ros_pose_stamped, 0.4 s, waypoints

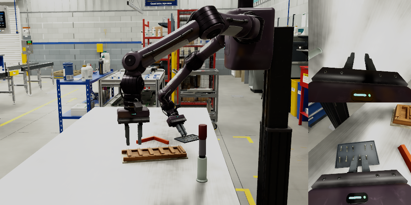R 336 -275 788, -46 57 -68, 78 63 0, 11. L 520 483 976, 0 0 -100, 97 26 0, 31. Base. Camera 348 1609 1336, 8 -98 -19, -100 -8 -1
right_pose: {position: {x: 0.3360, y: -0.2754, z: 0.7877}, orientation: {x: -0.396, y: -0.828, z: -0.171, w: 0.359}}
right_gripper: {position: 0.0112}
left_pose: {position: {x: 0.5203, y: 0.4827, z: 0.9761}, orientation: {x: -0.608, y: -0.794, z: 0.000, w: 0.001}}
left_gripper: {position: 0.0311}
base: {forward: 0.0000, left: 0.0000, turn_left: 0.000}

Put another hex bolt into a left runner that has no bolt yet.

right_pose: {position: {x: 0.3318, y: -0.2697, z: 0.7775}, orientation: {x: -0.396, y: -0.828, z: -0.171, w: 0.359}}
left_pose: {position: {x: 0.5205, y: 0.4830, z: 0.9758}, orientation: {x: -0.608, y: -0.794, z: 0.000, w: 0.001}}
